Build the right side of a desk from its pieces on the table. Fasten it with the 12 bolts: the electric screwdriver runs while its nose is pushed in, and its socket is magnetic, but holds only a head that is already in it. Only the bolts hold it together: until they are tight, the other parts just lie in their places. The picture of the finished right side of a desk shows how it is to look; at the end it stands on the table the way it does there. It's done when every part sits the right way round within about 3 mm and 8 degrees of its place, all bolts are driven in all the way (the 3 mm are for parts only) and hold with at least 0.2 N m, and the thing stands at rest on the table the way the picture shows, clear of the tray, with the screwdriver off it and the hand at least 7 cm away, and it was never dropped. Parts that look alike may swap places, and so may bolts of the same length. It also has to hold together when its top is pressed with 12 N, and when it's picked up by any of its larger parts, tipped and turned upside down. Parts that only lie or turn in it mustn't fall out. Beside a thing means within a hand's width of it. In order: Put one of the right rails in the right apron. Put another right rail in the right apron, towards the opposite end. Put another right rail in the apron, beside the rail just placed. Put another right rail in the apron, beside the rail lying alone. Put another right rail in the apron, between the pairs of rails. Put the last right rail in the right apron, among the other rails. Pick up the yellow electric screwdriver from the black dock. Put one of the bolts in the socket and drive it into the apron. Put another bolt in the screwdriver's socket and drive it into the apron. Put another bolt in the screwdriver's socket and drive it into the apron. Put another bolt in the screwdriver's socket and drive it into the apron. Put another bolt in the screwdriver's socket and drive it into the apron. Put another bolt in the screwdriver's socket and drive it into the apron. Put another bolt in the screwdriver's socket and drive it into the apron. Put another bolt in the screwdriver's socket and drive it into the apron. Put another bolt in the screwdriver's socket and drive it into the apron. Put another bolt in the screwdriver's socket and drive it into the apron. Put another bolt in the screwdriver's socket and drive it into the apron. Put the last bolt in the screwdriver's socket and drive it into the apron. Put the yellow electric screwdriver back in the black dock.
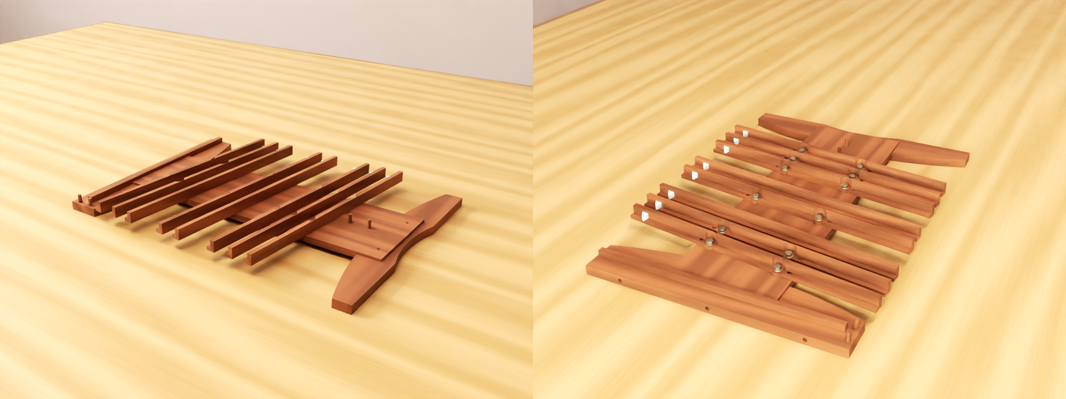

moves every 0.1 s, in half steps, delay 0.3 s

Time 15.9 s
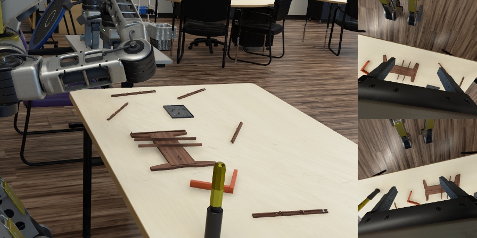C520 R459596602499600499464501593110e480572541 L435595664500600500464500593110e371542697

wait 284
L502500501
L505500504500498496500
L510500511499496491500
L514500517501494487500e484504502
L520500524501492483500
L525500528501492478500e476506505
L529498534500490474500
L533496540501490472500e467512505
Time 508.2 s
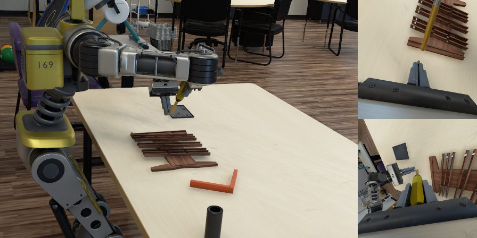C520 R514634690476577560528564428031e522585585 L501669720522580444407500462001e420613769

L504496480
L504492485
L505490489
L503488493
L503488493
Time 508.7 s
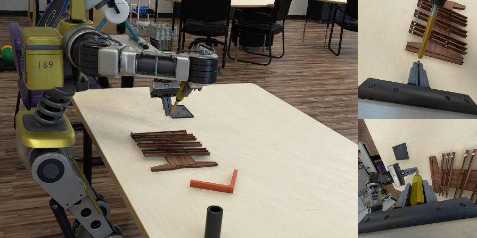C520 R514634690476577560528564428031e522585585 L502668716522580444407500462001e422613769

L503488493
L505488489
L505488489
L504488491
L504488491e506492502
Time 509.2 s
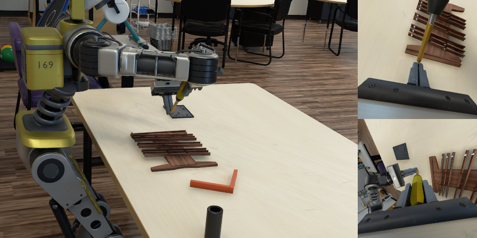C520 R514633689476577560528564429031e522585585 L503665714522580445407499462001e423613769

hold
L502492494
L500494496
L501498498
L500502500
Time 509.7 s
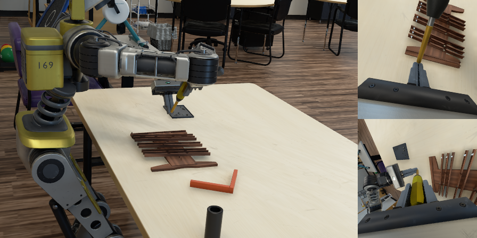C520 R514633689476577560528564428031e522585585 L503664713522581445407499462001e424612769

L500502500
L498502499
L500500500
hold
hold
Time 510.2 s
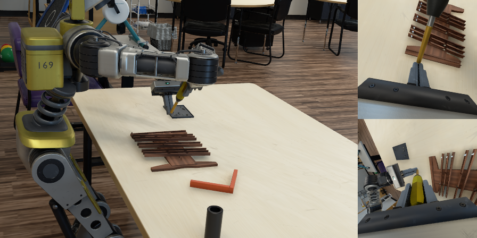C520 R514634689476577560528564428031e522585585 L503665714522580444407500462001e424612769

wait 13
L499500502
L498504506
L496508509
L496512515
L492514523
L492510523
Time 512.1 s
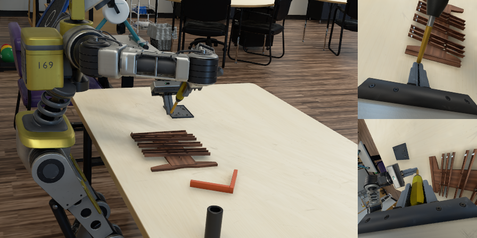C520 R514634690476577560528564429031e522585585 L503665714522580444407500463001e423612769

L492506523
L494504519
L496502514
L499502508
L499500502
